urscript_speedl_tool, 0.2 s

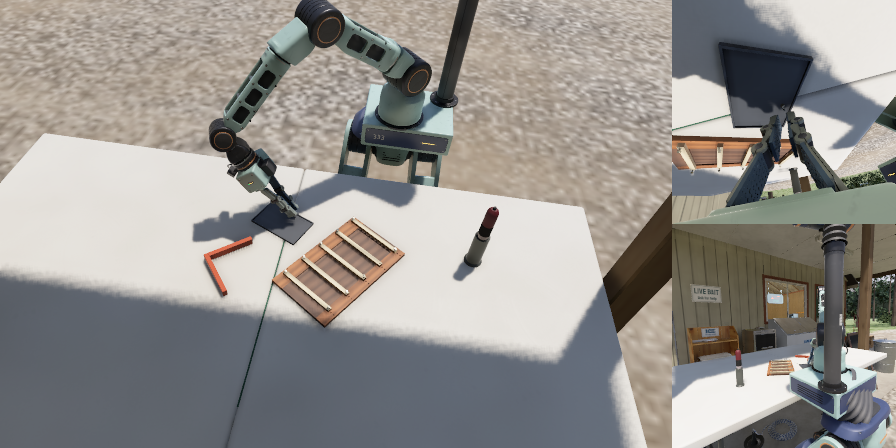R -78 991 930, 58 81 -8, 14 0 99, 12. Base. Camera 1035, 4 75 66, 100 -5 0

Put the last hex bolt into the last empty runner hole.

speedl(in_tool([0.019, -0.002, 0.028, 0.00, 0.00, 0.00]), a=5)
rq_move(233)
set_base([0.000, 0.000, 0.00])
